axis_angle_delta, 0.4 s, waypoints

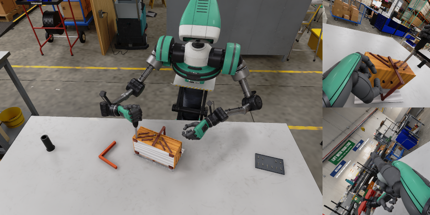R 576 -169 359, -51 84 18, 86 51 9, 0, tips 67 95 79, 21 34 72, 5 30 62, -11 29 60, -28 39 70. L 524 9 168, -1 -89 -46, -100 3 -5, 4, tips 17 -33 106, 18 -61 107, 7 -44 74, -10 -41 66, -22 -39 60. Base. Camera 1273 101 1053, -70 -19 -69, -26 97 -1

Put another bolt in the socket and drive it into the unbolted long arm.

right position: 0.0 0.0 0.3; rotation: 0.03 0.85 0.53 1.2; thumb: -0.3 0.1 0.1; index: 0.0 0.2 -0.7; middle: 0.0 0.3 -0.5; ring: -0.1 0.1 -0.3; little: 0.0 0.1 -0.3
left position: 0.7 4.1 0.1; rotation: 0.52 0.17 0.83 5.2; gripper: 0.4; thumb: 0.0 0.0 0.0; index: 0.0 0.0 0.0; middle: 0.0 0.0 -0.1; ring: 0.0 0.0 0.0; little: 0.0 0.0 0.0
base: 0.0 0.0 0.0
